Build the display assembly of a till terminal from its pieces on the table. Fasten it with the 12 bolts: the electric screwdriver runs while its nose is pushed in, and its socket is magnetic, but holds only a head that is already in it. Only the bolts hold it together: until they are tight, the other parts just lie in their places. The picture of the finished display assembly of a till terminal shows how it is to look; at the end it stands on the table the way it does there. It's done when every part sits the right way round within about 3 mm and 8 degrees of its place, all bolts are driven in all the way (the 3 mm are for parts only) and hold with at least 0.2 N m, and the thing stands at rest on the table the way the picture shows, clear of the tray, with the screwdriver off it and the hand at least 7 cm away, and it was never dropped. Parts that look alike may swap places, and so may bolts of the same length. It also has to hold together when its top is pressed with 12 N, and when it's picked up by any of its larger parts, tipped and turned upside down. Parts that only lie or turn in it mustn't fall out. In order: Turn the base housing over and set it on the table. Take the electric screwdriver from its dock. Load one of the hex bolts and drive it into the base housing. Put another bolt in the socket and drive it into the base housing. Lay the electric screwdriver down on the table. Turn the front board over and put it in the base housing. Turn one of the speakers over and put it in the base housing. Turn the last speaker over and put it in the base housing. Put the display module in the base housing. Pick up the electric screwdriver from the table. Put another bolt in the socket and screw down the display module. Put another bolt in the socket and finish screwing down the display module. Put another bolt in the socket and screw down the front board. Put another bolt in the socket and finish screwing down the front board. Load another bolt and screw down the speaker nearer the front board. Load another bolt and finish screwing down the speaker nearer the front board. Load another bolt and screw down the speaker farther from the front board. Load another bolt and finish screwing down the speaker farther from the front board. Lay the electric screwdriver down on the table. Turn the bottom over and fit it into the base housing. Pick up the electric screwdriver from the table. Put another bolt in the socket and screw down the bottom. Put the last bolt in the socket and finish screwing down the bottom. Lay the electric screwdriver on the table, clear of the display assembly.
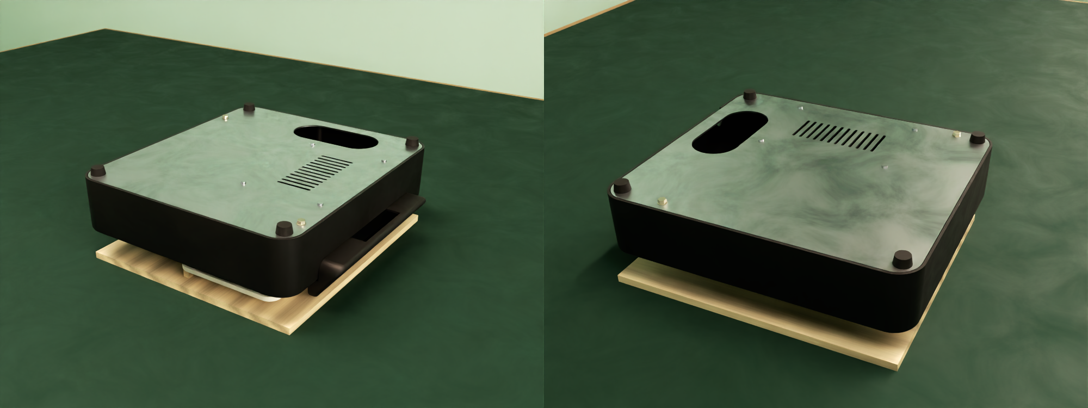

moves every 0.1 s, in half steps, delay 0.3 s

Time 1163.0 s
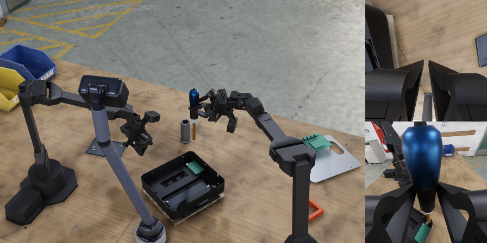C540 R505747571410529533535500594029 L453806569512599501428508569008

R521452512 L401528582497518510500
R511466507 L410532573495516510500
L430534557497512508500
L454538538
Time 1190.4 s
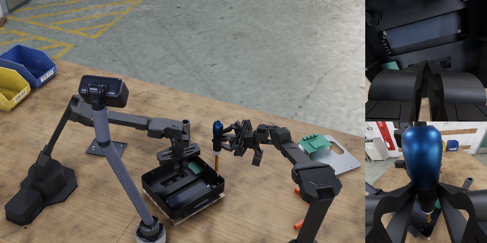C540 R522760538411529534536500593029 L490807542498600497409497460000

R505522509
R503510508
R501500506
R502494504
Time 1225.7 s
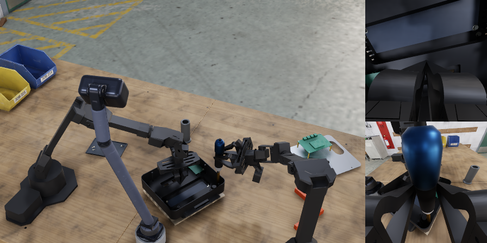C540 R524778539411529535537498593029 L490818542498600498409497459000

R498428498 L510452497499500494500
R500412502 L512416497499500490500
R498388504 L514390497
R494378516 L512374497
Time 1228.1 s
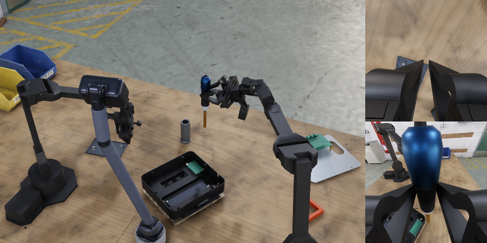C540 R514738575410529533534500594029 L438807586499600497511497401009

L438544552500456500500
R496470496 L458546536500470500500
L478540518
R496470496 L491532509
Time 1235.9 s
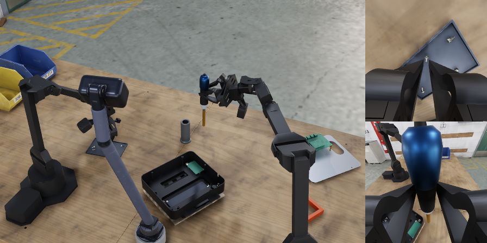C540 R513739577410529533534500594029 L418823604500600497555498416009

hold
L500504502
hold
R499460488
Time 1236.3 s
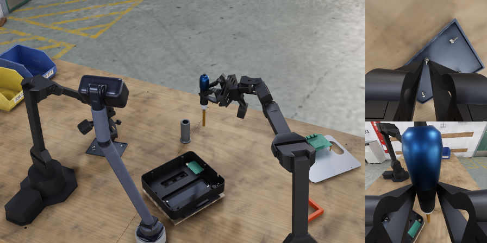C540 R513739577410529533534500594029 L418825604499600497554498416009

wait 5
L500502502500500498491
hold
L498502504
hold
hold
hold
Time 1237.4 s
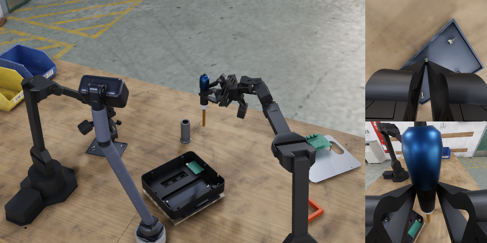C540 R513739577410529533534500594029 L418826604500600497554497416001

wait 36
L500494504
L505468507502500496500
L519442506503504492500
L546424501498512480500
L577424492491522469500
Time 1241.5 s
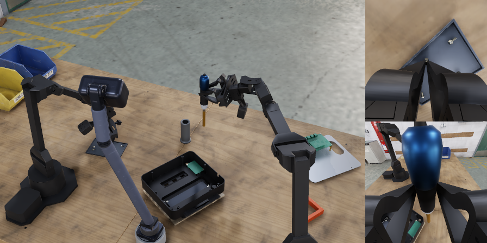C540 R513739577410529532534500594029 L418826604500600497554497416002

L603438478480532458500
L622446470473536451500
L634452467471538445500
L640452466474536439500
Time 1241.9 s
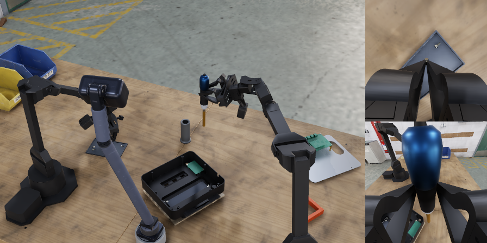C540 R513739577410529532534500594029 L424818602508599491546489412002

L642448466476534435500
L642444466481532432500
L640440466485530430500
L642438466489526427500
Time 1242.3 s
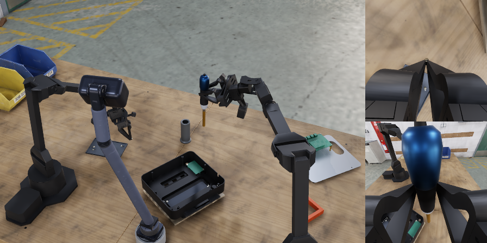C540 R513739577410529532534500594029 L444812596532590472518465408002

L642436466494520425500
L642436470496514425500
L640432472500508424500
L639432474504502424500
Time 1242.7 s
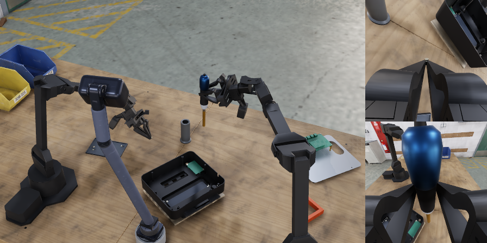C540 R513739577410529532534500594029 L465804590556570456485456411002

L637432474506498424500
L635432474507492428500
L631434477509488431500
L621436480509486437500
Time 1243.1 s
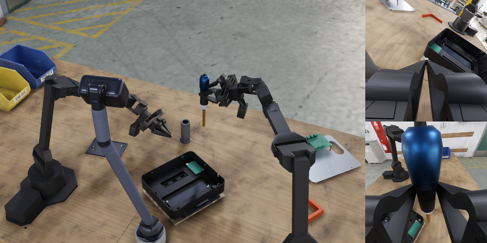C540 R513739577410529532534500594029 L486796585577543452463468413002

L598442486507486448500
L573446491504488460500
L549446495503492472500
L532442497502496480500
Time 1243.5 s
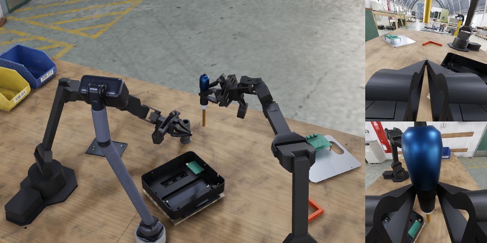C540 R513739577410529532534500594029 L506789580589515457458488410002

L520430498
L514424497
L508428497
hold
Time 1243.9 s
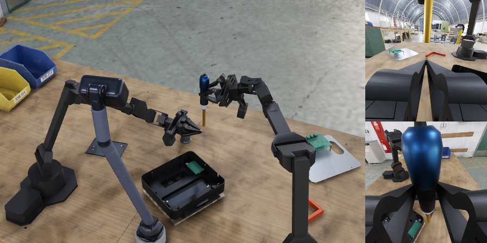C540 R513739577410529532534500594029 L513784578592503460461494408002

hold
hold
hold
hold
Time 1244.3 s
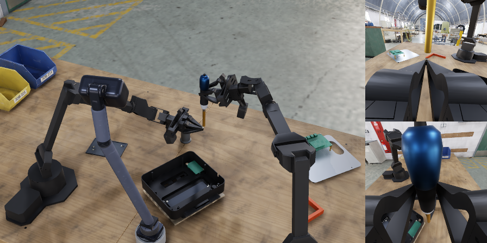C540 R513739577410529532534500594029 L514781578592504461461492408002

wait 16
L502446498
L502442496
L503438492
L503436490
L503434490
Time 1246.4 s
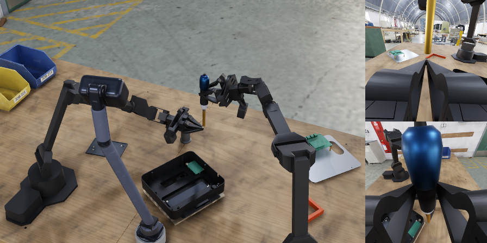C540 R513739577410529532534500594029 L514780578592504461461492408002

L503432492
L504432496
L504430496
L504428496
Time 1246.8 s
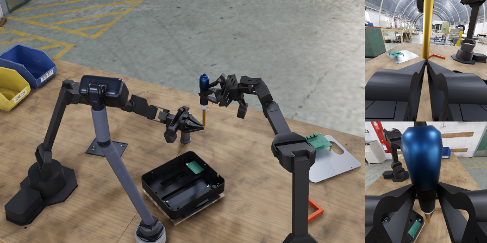C540 R513739577410529532534500594029 L514779577592504461461492408002

L505426494
hold
L505426492505500488500
L505428492507500493500
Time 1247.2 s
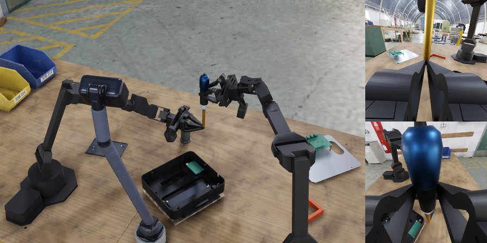C540 R513738577410529532534500594029 L515778577592505461461492408002

L503428492509502495500
L501428494510502497500
L498428496511502495500
L498428498
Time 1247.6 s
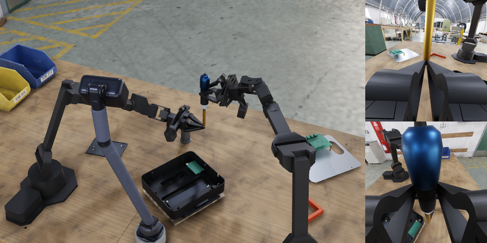C540 R513738577410529533534500594029 L515778577592508461462491408002

hold
hold
L500428498505500486500
hold
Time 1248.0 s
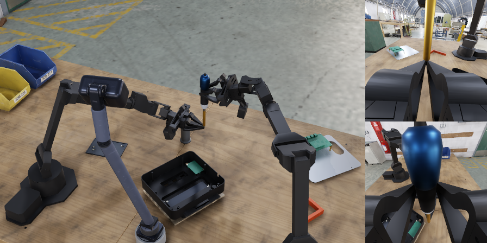C540 R513738577410529533534501594029 L515778577591513461461492408002

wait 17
R501470488 L500428498
R505476488 L498426496
R507488489 L502426498
R507500489 L508426503
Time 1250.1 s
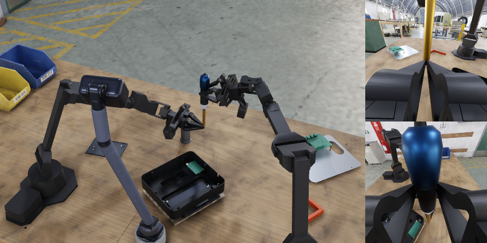C540 R513738577410529533534500594029 L515778577591513461461492408002

R507504491 L510428505
R507502491 L510428505
R501496494 L506438501
R494488497 L498448496
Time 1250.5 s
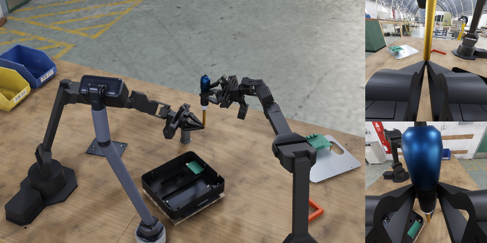C540 R514739576409527533533499594029 L515778577591514460461492408002

R492480499 L497450494
R490476499 L496448496
R490476499
R492472499 L498448496
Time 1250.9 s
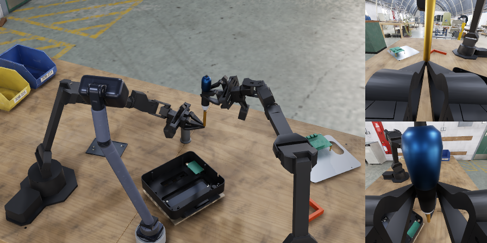C540 R514738576410526533534498594029 L515778577591514461461494408002

R492472497
R492472495
hold
hold
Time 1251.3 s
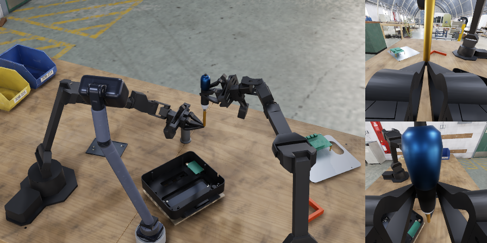C540 R514738577410528533534499594029 L515777577591512461462494408001

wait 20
L501452494
hold
hold
hold
hold
hold
hold
hold
hold
hold
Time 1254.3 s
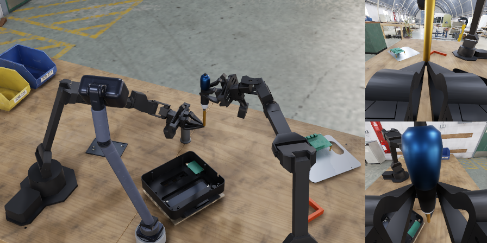C540 R513738577410529533534499594029 L515777577591512461462493408001

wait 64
L501454492503502490515
R497476494 L501454494503500490510
R499474494 L500454496
L498456498
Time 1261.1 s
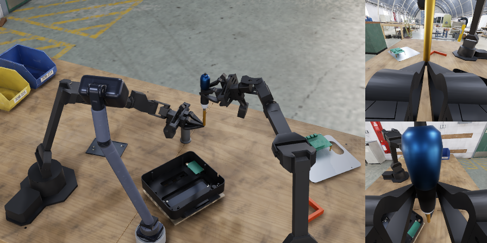C540 R513738577410528533534499594029 L515777577591512461462494408001

hold
R502464484508500505500 L485462505505500492500
R503450466510500505500 L469470511
R505448454 L459472508513510493500
R506444444512502505500 L458468500525522492500
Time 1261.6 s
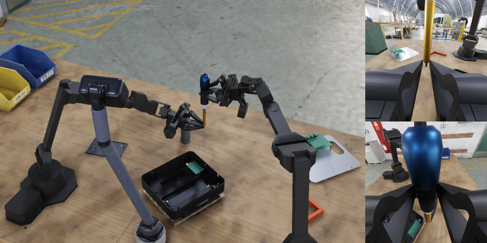C540 R513738577410529533534499594029 L515777577591512461462494408011

R506450442 L464480482539538496500
R506462444 L470498463550552499500
R504470444 L471506447560566500500
R504474442 L468516438570576501500
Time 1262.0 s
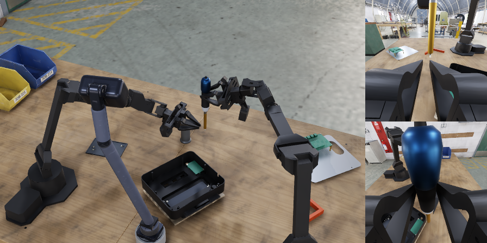C540 R514739572410529533534499594029 L510779578589515456456499410011

R504476438 L463520432576582502500
R505478436507502507500 L461518428580586500489
R507482434 L461518428580586500500
R507484432 L461518432583586498500
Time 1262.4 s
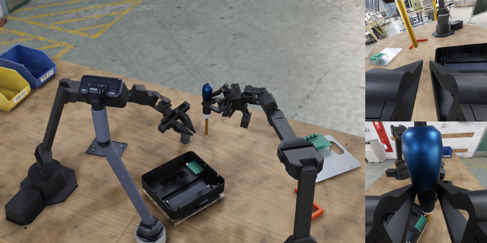C540 R515741566410529533534498594029 L504782570568534435427524436011

R507488428 L462508436583584496500
R508492426 L462494440585582493500
R508496424506502505500 L462490442585578491500
R508500422502504502500 L461486446588578489500
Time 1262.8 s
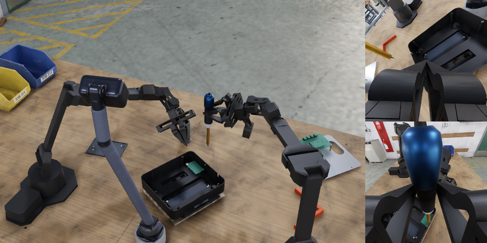C540 R516745557410528534535499594029 L497787559535565432409540491000

R510504423 L463484448588576489500
R510506425 L463490450590572489500
R509518433506502505500 L466494454586566489500
R506530442 L468496459578558488500
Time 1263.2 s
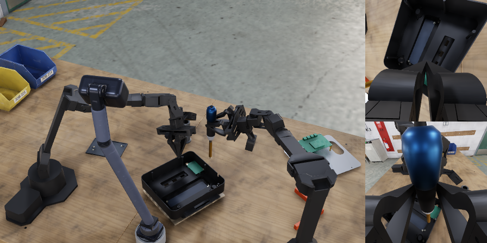C540 R518751546411529534536500593029 L490792549510591459419531549000

R502548460 L475494467566550487500
R500562480 L482492476554538487500
R499556492 L489508487539526490500
R498544500 L495530493525514494500
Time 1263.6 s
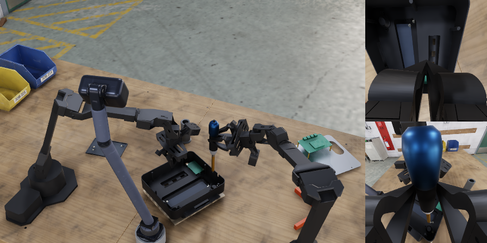C540 R519759537411530535536500593029 L484796541504600501444502583000

R496528502 L500544500
R494516501 L502552502
R492508501 L502558502502502498500
L500554500
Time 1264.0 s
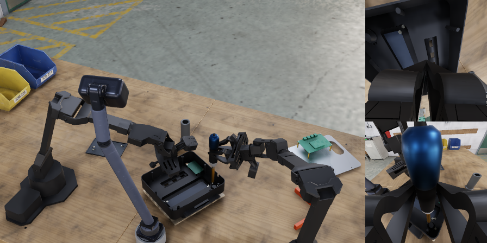C540 R519769534411529535536499593029 L482801538508597521457485589000

L500546500
L500536500
L502522500
hold
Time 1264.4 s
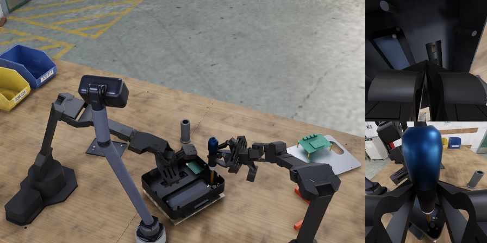C540 R518772534411529535536499593029 L482810538508597522458484589000

hold
hold
hold
hold
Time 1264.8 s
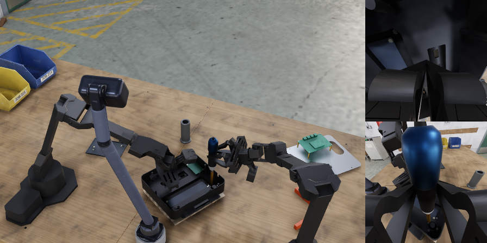C540 R518772534411529535536499593029 L482815538509597522458484589000

hold
hold
hold
hold
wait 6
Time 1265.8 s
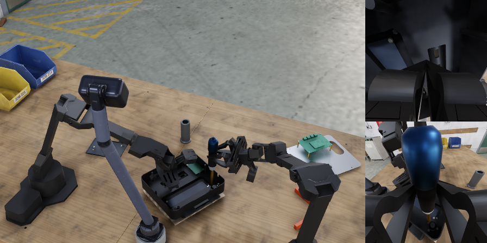C540 R518772534411529535536499593029 L482815538509597522458484589000

hold
hold
hold
hold
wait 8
